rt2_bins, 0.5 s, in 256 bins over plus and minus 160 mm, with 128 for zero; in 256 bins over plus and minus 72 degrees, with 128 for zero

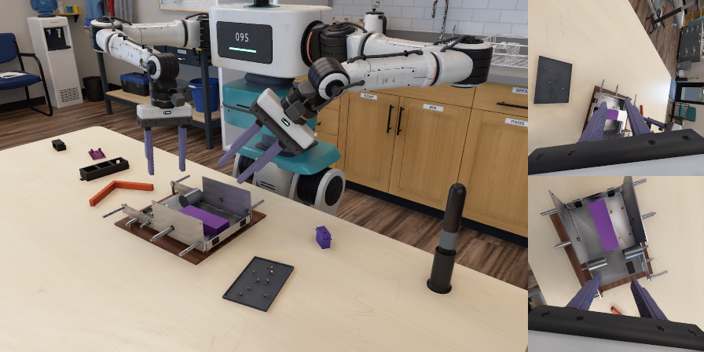R 396 -47 130, 9 0 -100, 92 -37 8, 70. L 439 251 227, 41 -57 -71, 41 -58 70, 41. Base. Camera 990 831 577, -67 -61 -42, -67 75 -1

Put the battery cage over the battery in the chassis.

0 139 39 117 133 122 89 115 128 128 128 128 128 128 173 128 128 128
